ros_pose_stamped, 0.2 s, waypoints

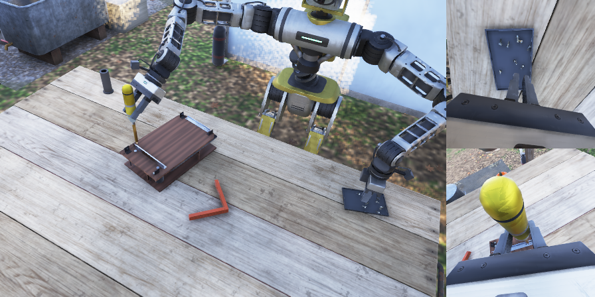R 627 -429 239, 73 -26 -64, -34 -94 -1, 33. L 427 356 53, 0 1 -100, 100 6 0, 9. Base. Camera 1273 182 921, -66 -28 -70, -44 90 6
right_pose: {position: {x: 0.6272, y: -0.4286, z: 0.2385}, orientation: {x: 0.890, y: -0.160, z: 0.421, w: 0.071}}
right_gripper: {position: 0.0334}
left_pose: {position: {x: 0.4268, y: 0.3564, z: 0.0530}, orientation: {x: -0.687, y: -0.727, z: -0.002, w: 0.001}}
left_gripper: {position: 0.0089}
base: {forward: 0.0000, left: 0.0000, turn_left: 0.000}

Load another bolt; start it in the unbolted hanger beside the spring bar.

right_pose: {position: {x: 0.6258, y: -0.4261, z: 0.2295}, orientation: {x: 0.890, y: -0.159, z: 0.422, w: 0.071}}
right_gripper: {position: 0.0237}
left_pose: {position: {x: 0.4266, y: 0.3571, z: 0.0385}, orientation: {x: -0.689, y: -0.725, z: -0.003, w: 0.001}}
left_gripper: {position: 0.0094}
